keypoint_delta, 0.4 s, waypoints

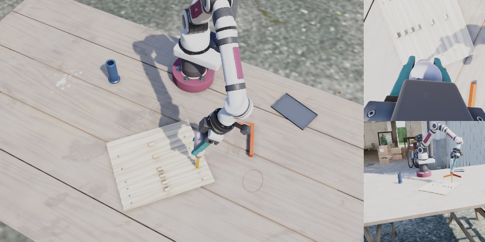R 44 935 534, -41 91 5, 12 0 99, 36. Camera 1091, 0 83 56, 100 0 0

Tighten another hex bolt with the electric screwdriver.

R495500500506503511503503491
